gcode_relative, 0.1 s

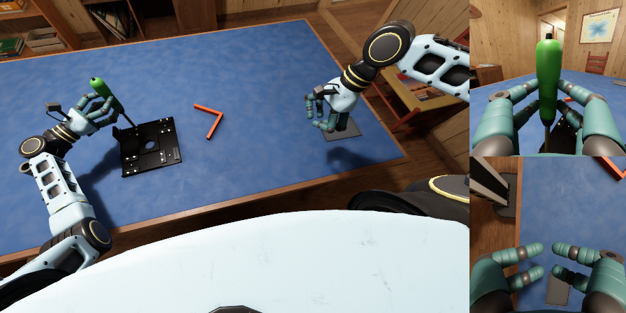R 367 -303 951, -3 26 -97, 99 11 0, 9, tips 19 -13 109, 19 13 109, -19 13 109, -19 -13 109. L 596 274 937, 63 -78 4, -78 -63 2, 22, tips 19 20 130, 19 -19 130, -19 -19 130, -19 19 131. Base. Camera 114 -14 1369, 43 -10 -90, -22 -97 0

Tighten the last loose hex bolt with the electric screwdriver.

T1 G91 G1 X0.0 Y0.0 Z0.0 A0.0 B0.0 C0.0 S9.1
T2 G91 G1 X0.2 Y1.0 Z-2.0 A0.4 B-0.5 C0.0 S7.0
